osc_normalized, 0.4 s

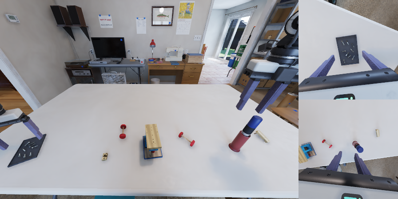R 459 -380 260, 0 0 -100, -31 -95 0, 52. L 457 615 59, 0 0 -100, -46 89 -1, 114. Base. Camera 159 0 490, 84 0 -54, 0 -100 0

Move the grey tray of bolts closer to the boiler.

[-0.004, -0.329, -0.057, 0.005, -0.002, -0.066, 0.19, 0.000, 0.000, 0.000, 0.000, 0.000, 0.000, -0.78, 0.000, 0.000, 0.000]
